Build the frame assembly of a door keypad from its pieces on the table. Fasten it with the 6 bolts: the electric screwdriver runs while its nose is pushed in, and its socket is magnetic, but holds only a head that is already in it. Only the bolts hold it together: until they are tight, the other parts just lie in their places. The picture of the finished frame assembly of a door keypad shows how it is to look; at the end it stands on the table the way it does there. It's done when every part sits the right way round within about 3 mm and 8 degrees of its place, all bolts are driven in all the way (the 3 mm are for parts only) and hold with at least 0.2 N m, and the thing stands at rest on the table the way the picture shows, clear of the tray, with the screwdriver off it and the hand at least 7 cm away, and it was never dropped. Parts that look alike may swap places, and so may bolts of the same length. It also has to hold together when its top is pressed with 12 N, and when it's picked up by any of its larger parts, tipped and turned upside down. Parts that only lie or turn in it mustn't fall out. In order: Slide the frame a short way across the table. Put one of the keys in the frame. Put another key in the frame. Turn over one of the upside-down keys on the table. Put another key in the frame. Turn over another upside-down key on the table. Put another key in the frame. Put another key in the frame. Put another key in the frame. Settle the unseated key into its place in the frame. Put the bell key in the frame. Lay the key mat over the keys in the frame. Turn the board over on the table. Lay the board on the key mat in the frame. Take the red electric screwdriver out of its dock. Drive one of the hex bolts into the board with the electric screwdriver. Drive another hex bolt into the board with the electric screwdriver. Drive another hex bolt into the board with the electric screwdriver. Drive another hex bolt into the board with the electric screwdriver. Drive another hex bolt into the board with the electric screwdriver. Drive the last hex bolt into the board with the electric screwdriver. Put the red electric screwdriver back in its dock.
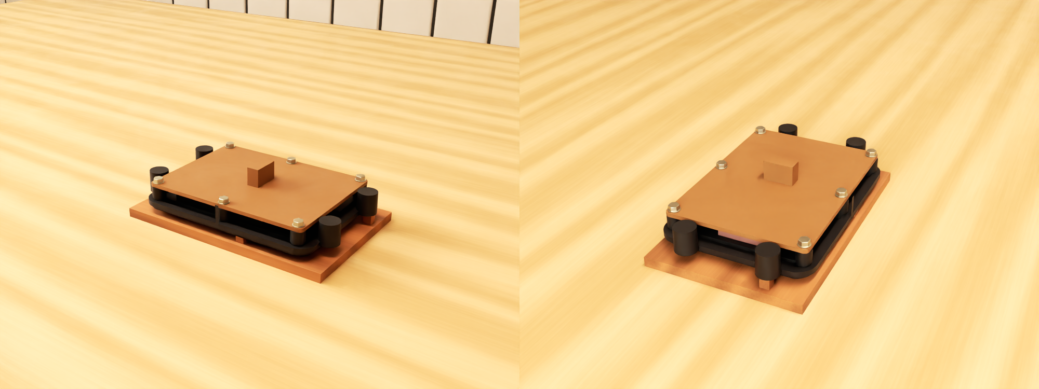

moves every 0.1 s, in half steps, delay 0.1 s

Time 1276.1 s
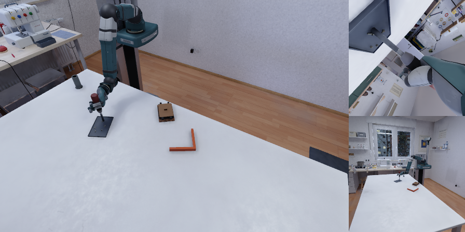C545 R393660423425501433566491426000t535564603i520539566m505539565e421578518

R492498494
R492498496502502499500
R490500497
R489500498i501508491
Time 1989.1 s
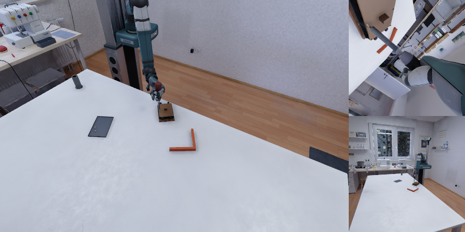C545 R477652435466502406594493466000t535565602i520540565m505540564e459566524

hold
R499500503
R498500501
R497500499i502509493
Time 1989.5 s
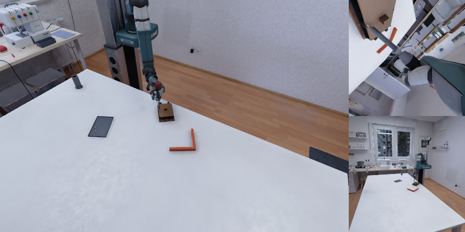C545 R477652436466502406594493466000t535565602i520540565m505540564e459566524

hold
R499502498
Rm500505496
R501502497
hold
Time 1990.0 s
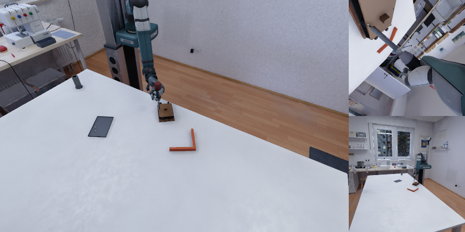C545 R477652435465502406594493465000t535565602i521540564m505540564e459566524

R502502499i501509494
R503502501
hold
hold
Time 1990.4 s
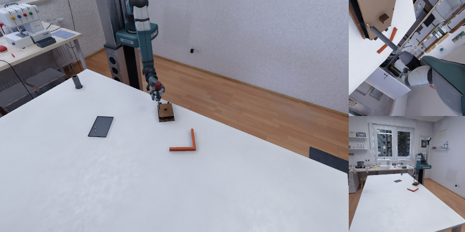C545 R477652435466502406594493465000t535565602i520540564m505540563e459566524

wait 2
R501502502
R499502503
R498502501
hold
R500504500
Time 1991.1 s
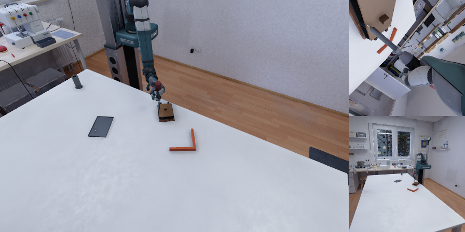C545 R477652435466502406594493466000t535565602i520540564m505540563e459566524

Rm501505497
hold
hold
hold
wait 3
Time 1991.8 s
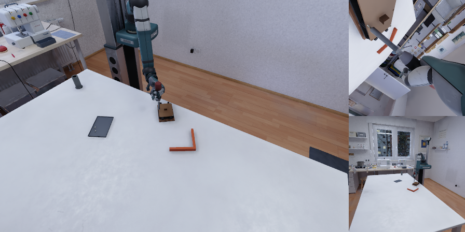C545 R477652435466502406594493466000t535565602i520540564m506540564e459566524

hold
Rm500505496
hold
hold
Ri501509495
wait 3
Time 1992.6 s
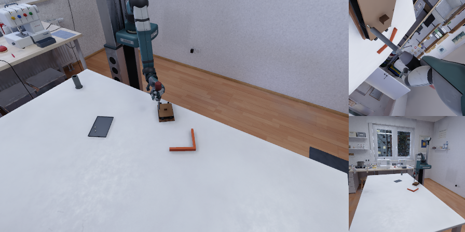C545 R477652435466502406594493466000t535565602i520540565m506540564e459566524

hold
hold
Rm500504496
hold
Ri501509494
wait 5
Ri502509494
hold
hold
R500498500
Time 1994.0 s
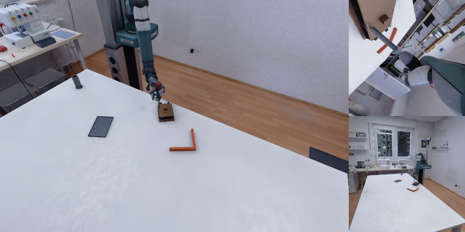C545 R477652435466502406594493466000t535565602i520540564m505540564e459566524

R500494500
R500492500
R499490503
hold
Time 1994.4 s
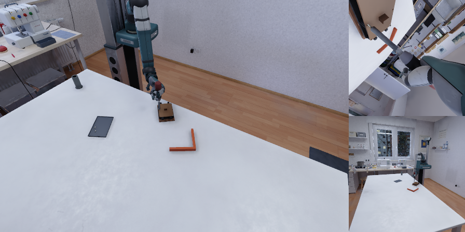C545 R477651435466502406594493466000t535565602i521540564m505540563e459565524

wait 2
R500498500
hold
Ri501509494
hold
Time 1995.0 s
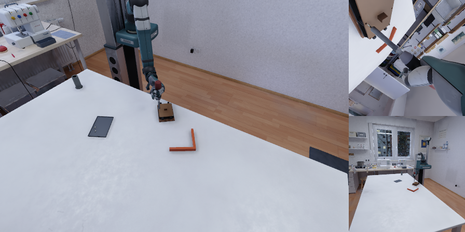C545 R477651436466502406594493466000t535565602i521540564m505540563e459565525

Rm500505497
hold
hold
hold
Ri501509494
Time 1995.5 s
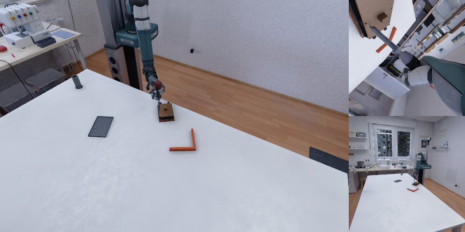C545 R477651436466502406594493466000t535565602i520540565m505540564e459565525

hold
hold
Rm500505496
hold
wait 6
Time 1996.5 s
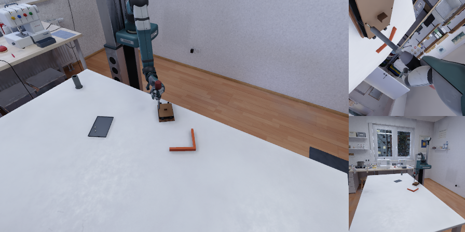C545 R477651436466502406594493466000t535565602i520540565m505540564e459565525

hold
hold
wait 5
R500500500
R502502499
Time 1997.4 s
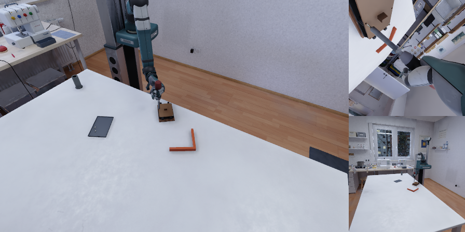C545 R477651436466502406594493466000t535565602i520540565m505540564e459565525

hold
R502500499
R501500497
R503500497
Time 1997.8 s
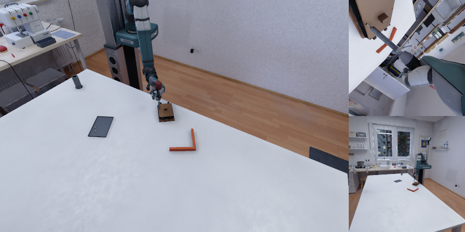C545 R477651435466501406594493466000t535565602i520540565m505540564e459565524

hold
R501500502
R499500504
hold
